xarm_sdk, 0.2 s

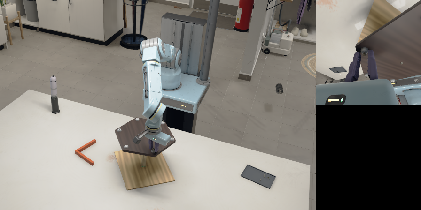R 687 150 221, 0 0 -100, -21 -98 0, 18. Base. Camera 1850 564 1266, -79 -27 -56, -36 93 6
arm.set_servo_cartesian([687.0, 150.2, 220.8, -180.0, 0.1, -12.3])
arm.set_gripper_position(217)
base.move(0.0, 0.0, 0.0)

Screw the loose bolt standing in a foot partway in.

arm.set_servo_cartesian([687.2, 152.0, 220.8, -180.0, 0.1, -12.3])
